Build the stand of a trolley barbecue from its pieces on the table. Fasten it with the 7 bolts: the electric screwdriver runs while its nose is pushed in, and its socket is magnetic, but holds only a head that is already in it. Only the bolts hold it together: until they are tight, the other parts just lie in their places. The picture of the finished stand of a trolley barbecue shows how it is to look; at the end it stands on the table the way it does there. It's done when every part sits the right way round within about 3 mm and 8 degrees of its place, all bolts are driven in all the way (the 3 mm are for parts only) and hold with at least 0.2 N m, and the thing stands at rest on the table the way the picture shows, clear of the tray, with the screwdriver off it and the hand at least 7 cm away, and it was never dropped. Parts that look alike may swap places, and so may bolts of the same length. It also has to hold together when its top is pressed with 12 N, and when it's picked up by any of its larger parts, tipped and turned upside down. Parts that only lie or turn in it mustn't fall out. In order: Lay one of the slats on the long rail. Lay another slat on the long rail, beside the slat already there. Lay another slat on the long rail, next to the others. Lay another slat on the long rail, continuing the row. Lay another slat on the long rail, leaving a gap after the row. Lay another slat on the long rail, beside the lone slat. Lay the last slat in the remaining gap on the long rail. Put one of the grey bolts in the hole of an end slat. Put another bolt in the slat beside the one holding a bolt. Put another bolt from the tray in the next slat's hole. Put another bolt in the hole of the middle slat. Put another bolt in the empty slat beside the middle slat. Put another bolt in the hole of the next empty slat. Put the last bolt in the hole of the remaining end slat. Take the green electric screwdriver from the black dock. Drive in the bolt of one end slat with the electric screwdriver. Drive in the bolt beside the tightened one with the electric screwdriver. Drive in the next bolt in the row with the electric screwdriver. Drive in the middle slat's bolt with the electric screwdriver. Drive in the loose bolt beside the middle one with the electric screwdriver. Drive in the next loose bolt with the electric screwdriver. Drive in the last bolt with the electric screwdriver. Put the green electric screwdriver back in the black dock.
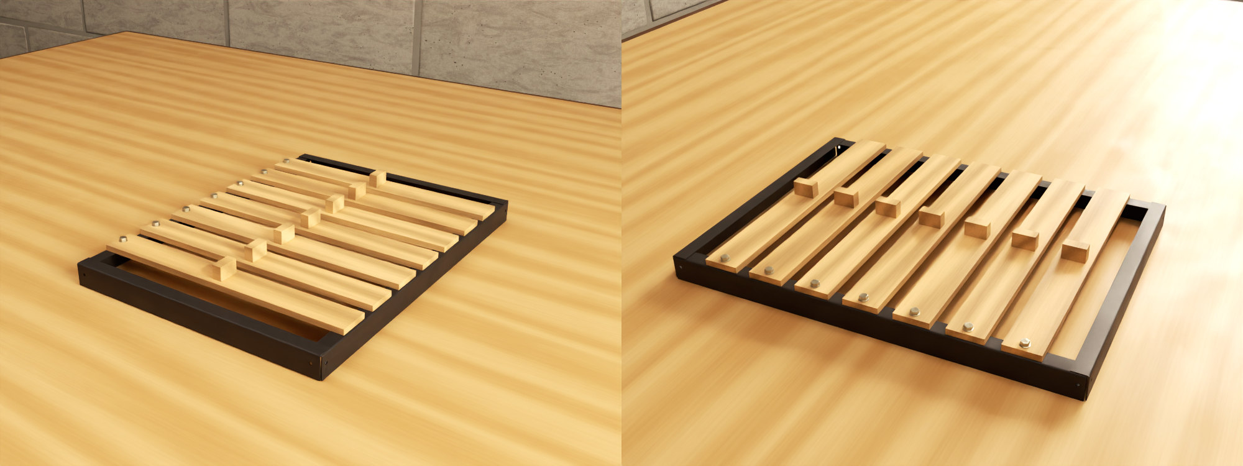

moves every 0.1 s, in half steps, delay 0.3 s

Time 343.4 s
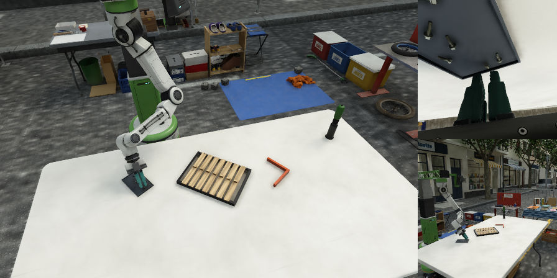C543 R412751438531577444587500549010e444687536

hold
hold
hold
hold
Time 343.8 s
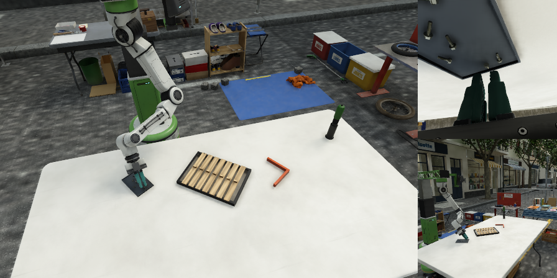C543 R412751438531577444587500549010e444687536

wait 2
R502502501498498499500
R503504500497494500500
R504506498497492500500
R503506500
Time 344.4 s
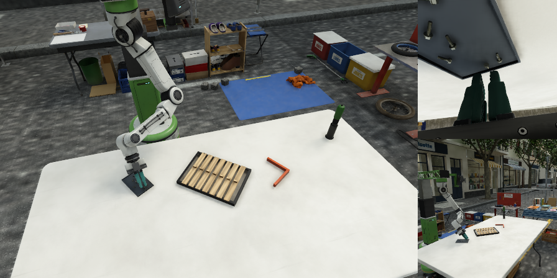C543 R412751438531577444587500549010e444687536

hold
R500504500
hold
R500502500
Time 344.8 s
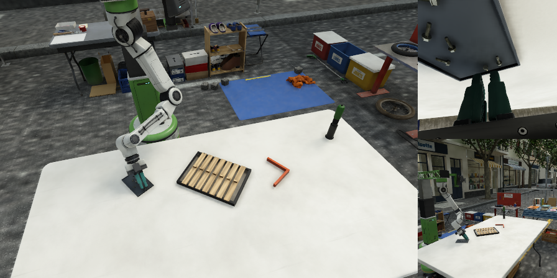C543 R413752438533576444585501552010e443688536

R500502500
R498502499
R497500497
R495500496
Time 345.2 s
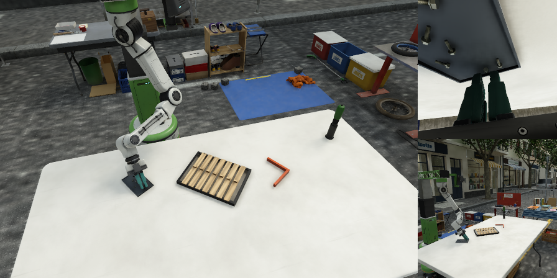C543 R413753438533576444585501552010e442688536

hold
R500498500
hold
hold
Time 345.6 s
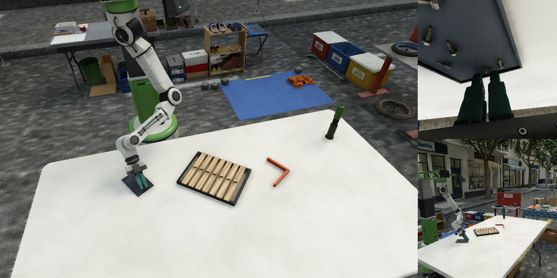C543 R412753437533576444585501552010e442689536

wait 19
R500500503
R502502501503498500500
R502502501503496500500
R500504500
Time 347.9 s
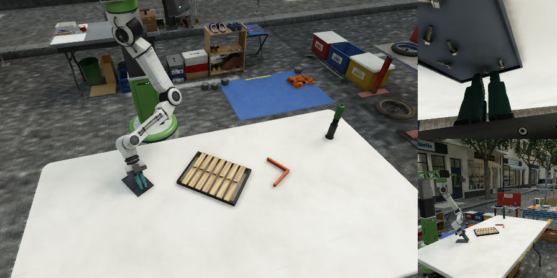C543 R412753437533576444585501552010e442689536

R498504499
hold
hold
R502500501
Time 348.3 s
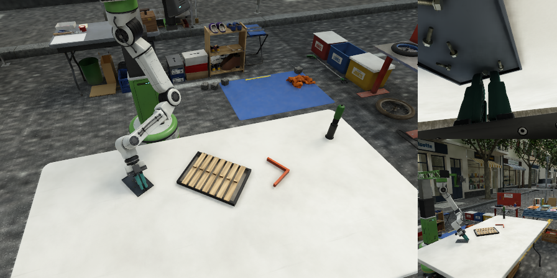C543 R413754437534577446584500554010e441689535

R502502501
hold
hold
R500502500
hold
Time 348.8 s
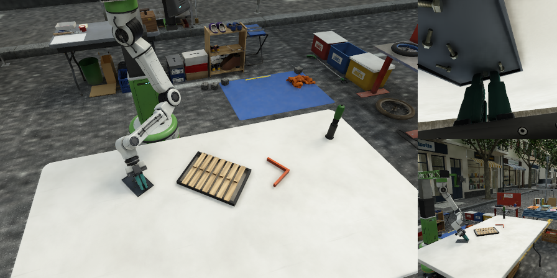C543 R413754437534577446584500554010e441689535

R500500500
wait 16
R500500500500500500490
hold
hold
hold
hold
hold
hold
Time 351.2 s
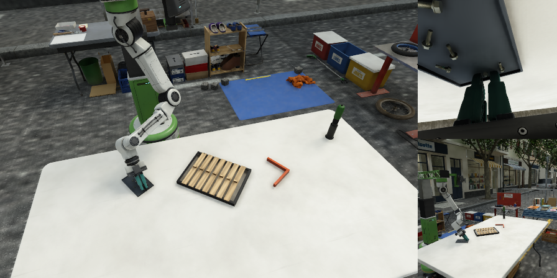C543 R413755437534577446584500554010e441689535

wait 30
R500498500
R500488500
R503476500502498501500
R515462510505490504500
R531452523511480509500
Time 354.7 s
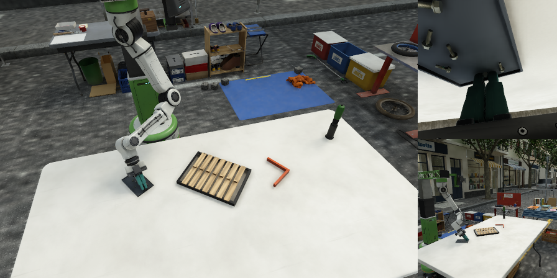C543 R413755437534577446584500554006e441689535

R552456541518464515500
R566470555523452522500
R577484564525444526500
R584494567524440530500e498506527
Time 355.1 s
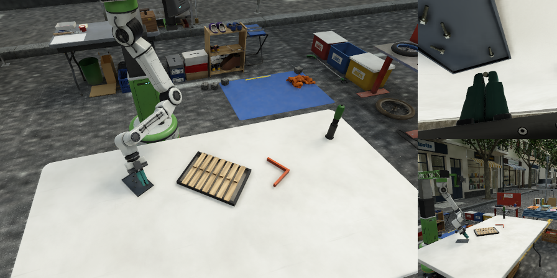C543 R416747439536580451580500560006e443688537

R584500567520440535500
R582502568516440537500
R577500567513440537500
R574500567509440539500
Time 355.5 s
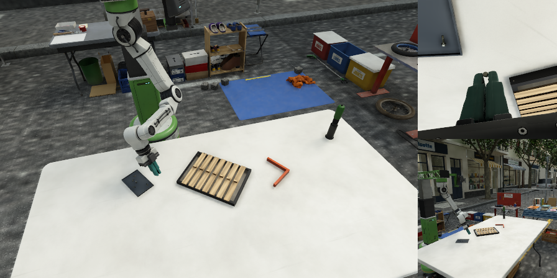C543 R432743452533592480552501585006e442690542

R578500562504440539500
R581502559499442538500e499502530
R579500555495442537500
R577496554491442536500
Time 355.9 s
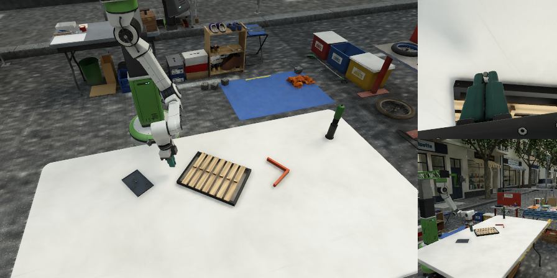C543 R448743466510600498510501599006e440692550

R576496550486440535500
R578498547483442536500
R581496544479442532500e505496525
R584494543476442529500
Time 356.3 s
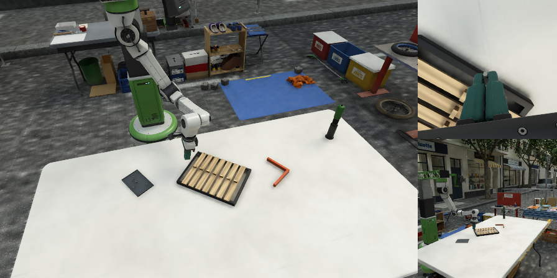C543 R463743476486599495472500596006e439692556

R581494544474444525500
R576500540472448521500
R559512529477458515500
R540524515484470510500
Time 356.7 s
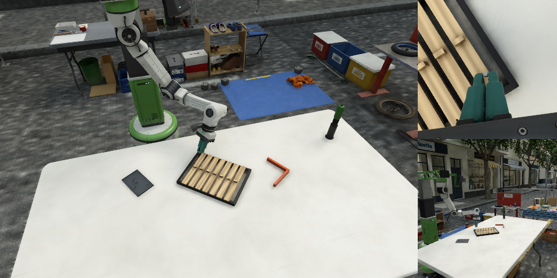C543 R483742487467589468430500572006e440692561

R520526501492484504500
R507524495497492500500
R499520494
R497516495
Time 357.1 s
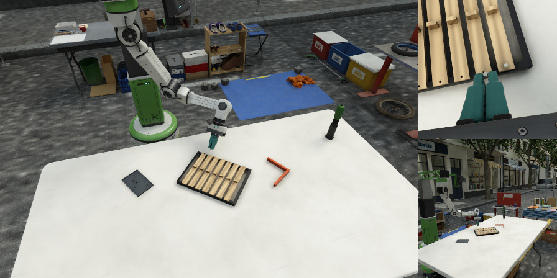C543 R495744493470577444411499547006e439692563

hold
R498502499
hold
hold
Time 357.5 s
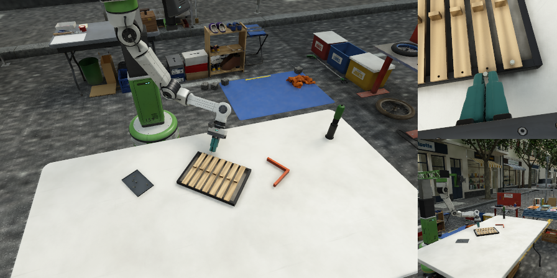C543 R496748492472577442410500543006e439692562

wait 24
R497500497
R497500495
R496502492
R495502491
R495502491
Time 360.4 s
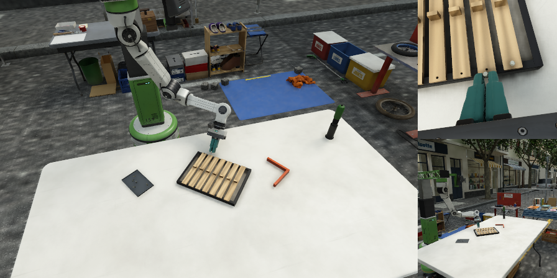C543 R496749492472577442410500543006e439692562

R495502493
R497502497
R497504497
hold
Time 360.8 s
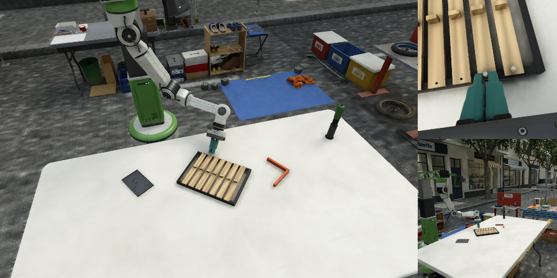C543 R495749490472577442410500543006e438692561

R498502499
hold
R500502500
R500502500
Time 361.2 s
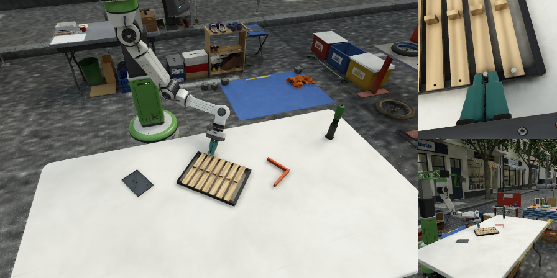C543 R494750489472577442410500543006e438692561

R500502500
hold
R500502500
hold
hold
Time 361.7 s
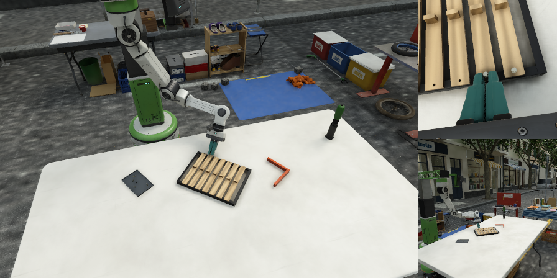C543 R494751489472577442410500543006e438692561

R498500499
R498502499
R500504500
R500504500
R500502500
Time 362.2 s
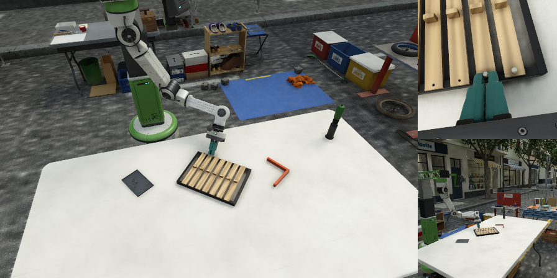C543 R494751489472577442410500543006e438692561

R500502500
hold
R500502500
hold
R500502500
hold
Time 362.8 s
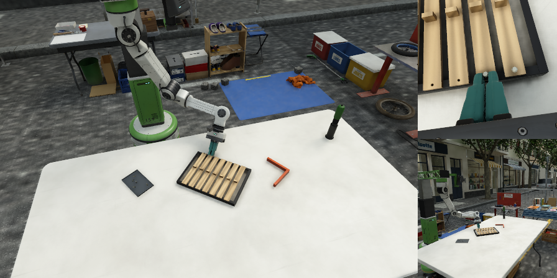C543 R494752489472576442410500543006e438692561

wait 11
R500502500500500500514
R500502500500500500504
hold
hold
hold
hold
hold
hold
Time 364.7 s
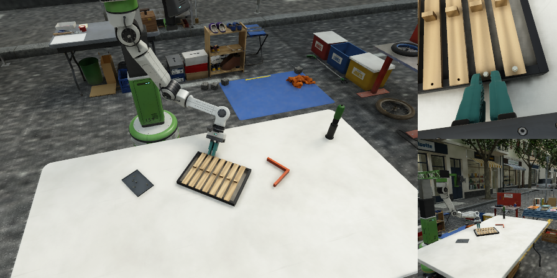C543 R494752489472576442410500543012e439692561

hold
hold
hold
hold
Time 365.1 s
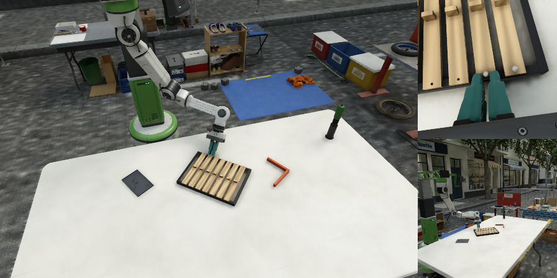C543 R494752489472576442410500543010e439692561

hold
hold
hold
hold
